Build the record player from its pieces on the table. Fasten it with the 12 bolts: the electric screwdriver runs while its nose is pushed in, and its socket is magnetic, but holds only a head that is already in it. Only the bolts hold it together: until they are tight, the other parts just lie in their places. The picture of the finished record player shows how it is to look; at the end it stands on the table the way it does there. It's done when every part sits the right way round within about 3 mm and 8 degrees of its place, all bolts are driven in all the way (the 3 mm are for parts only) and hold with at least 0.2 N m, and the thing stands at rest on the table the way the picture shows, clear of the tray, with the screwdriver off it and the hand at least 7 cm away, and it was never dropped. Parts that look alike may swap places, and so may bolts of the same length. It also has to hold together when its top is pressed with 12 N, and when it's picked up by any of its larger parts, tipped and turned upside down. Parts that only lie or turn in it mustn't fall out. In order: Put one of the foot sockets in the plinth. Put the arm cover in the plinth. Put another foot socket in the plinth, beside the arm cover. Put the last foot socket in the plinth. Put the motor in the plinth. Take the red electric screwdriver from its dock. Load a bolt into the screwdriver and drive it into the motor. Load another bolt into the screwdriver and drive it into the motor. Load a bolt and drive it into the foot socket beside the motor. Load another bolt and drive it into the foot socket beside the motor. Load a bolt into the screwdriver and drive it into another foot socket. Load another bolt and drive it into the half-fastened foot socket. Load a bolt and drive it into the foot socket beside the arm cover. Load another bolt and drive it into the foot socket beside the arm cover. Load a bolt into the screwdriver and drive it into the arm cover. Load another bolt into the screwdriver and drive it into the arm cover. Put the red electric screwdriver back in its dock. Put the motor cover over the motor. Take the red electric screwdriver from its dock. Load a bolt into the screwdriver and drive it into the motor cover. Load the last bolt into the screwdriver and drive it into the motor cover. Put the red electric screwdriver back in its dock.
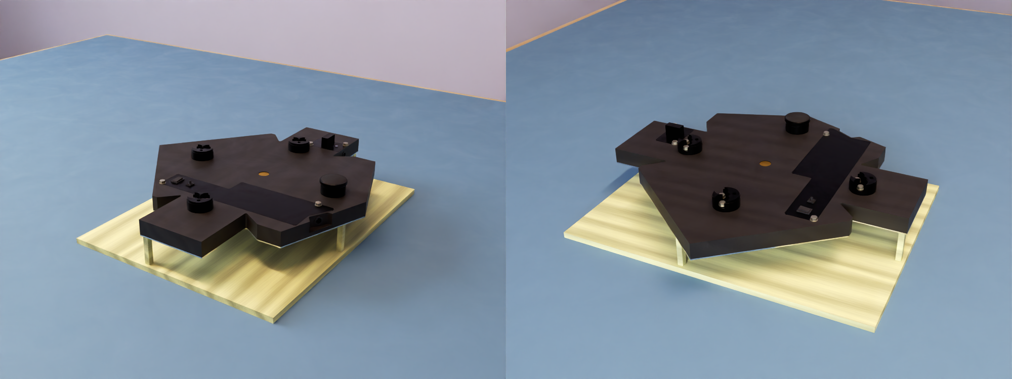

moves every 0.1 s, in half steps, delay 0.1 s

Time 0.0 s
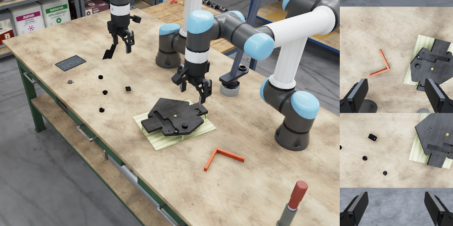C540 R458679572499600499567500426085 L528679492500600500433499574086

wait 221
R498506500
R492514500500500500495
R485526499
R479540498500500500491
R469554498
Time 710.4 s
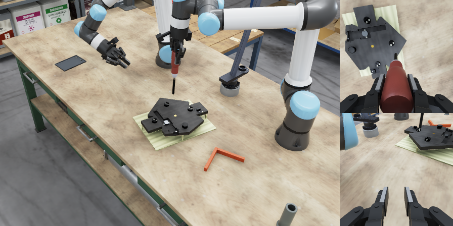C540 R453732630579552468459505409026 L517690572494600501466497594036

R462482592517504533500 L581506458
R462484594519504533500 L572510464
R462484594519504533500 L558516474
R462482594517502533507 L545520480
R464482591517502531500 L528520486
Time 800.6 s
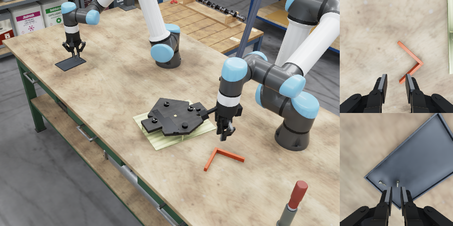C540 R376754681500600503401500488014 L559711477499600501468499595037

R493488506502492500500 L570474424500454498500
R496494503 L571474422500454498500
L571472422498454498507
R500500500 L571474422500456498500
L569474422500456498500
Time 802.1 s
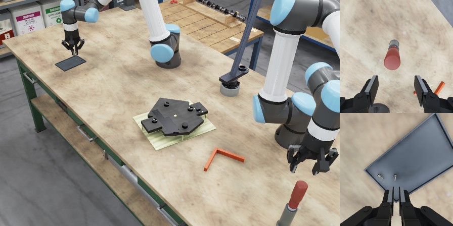C540 R374752682499600503401500483008 L611691421499600501400499507061

L509496492
hold
hold
hold
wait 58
R500502500 L500506500
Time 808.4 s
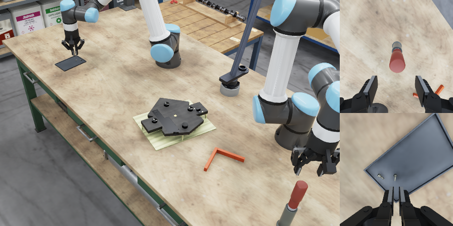C540 R374752682499600503401500483008 L612690419500600500400500504060

R502504500500504500500 L500516500
R502510498500506500500 L498528498
R504514497500508500500 L498540498
R504518497500510500500 L498550498
R502518498500508500500 L500556500
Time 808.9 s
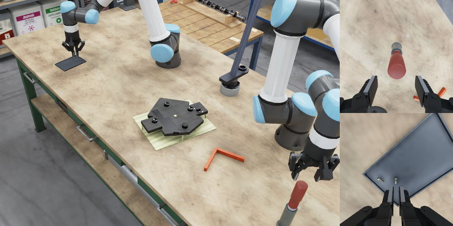C540 R375755682500600503401500488008 L612698419500600501400500504060

R502516498500506500500 L500556500500500500503
R502512500 L500548500
R502510500 L498542500498500500495
R500508500 L498534498
L500526498
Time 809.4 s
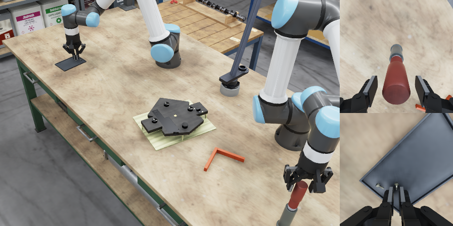C540 R375758682500600503400500492008 L612711419500600501400500504058

L500518500
L500510500
hold
L500502500
hold
hold
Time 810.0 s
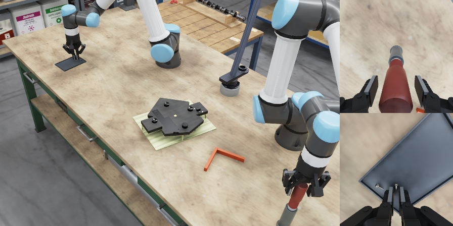C540 R375759682500600503400500492008 L612715419500600500400500504059

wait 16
R500500500500500500503 L500500500500500500460
R500500500500500500503 L500500500500500500460
R500500500500500500496 L500500500500500500460
L498500500500500500464
hold
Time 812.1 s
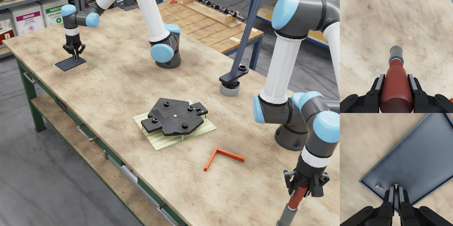C540 R375759682500600503400500492006 L612715419500600500400500504036

R500500498
R499500496
R501500496
hold
hold
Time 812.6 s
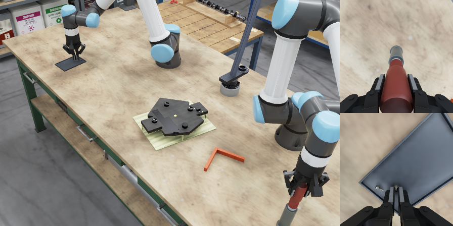C540 R375759681500600503400500492006 L612715419501600500400501504036

hold
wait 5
R500500498500500500494
hold
R500500500
hold
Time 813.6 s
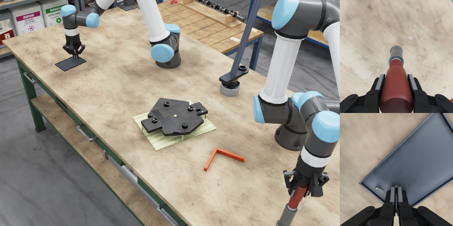C540 R375759681500600503400500492002 L612715419501600500400501504036

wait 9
R500502500
R500504500500500500507
hold
hold
hold
R500502500500500500490
hold
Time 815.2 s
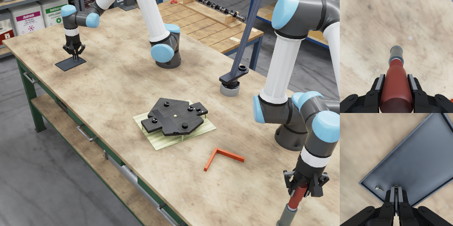C540 R375759681500600503400500492003 L612715419501600500400501504036

hold
hold
hold
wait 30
R500498500 L500496502
R502492500 L500490502
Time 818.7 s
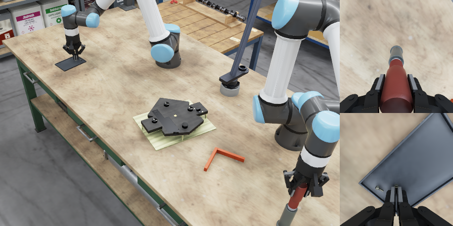C540 R375759681500600503400500492002 L612715419501600500400501504036

R504480497 L500476500
R509470492497498496500 L500462500
R519464484492496493500 L500440498
R529462473490492490500 L502424500
R543466462485488487500 L502410500
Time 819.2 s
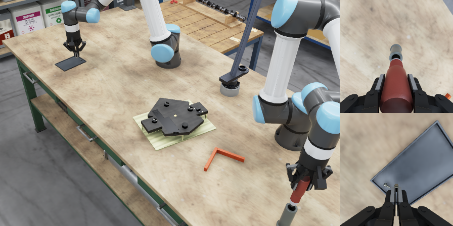C540 R378752678502600500401502489002 L611705419500600500400500504036

R553472452480486484500 L500406500
R565482439476482481500 L496408509500502500500
R572490432473480477500 L486422521502504500500
R577494429470480476500 L472436534500508500500
R577492429470480476500 L461452547500510500500
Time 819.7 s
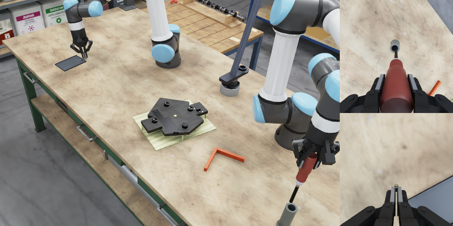C540 R395747663519596482405514472002 L609682422500600500400500506036

R577490431470478476500 L452472561500512500500
R577488431470478476500 L443486571500514500500
R577490431470480476500 L440496576500516502500
R577494431470480476500 L437500579502516502500
R577494429470478476500 L433500581502516500500
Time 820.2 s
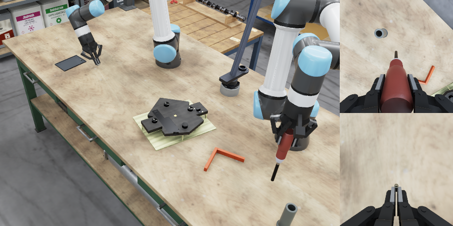C540 R416744644543583465416523450002 L595677441500600500402500519036

R577492431470478476500 L432500584500516500500
R578492433470480476500 L431498582500516502500
R576494433470480476500 L433500579500516502500
R575494431470480476500 L433500581502516502500
R575494431470480476500 L434500583500516502500
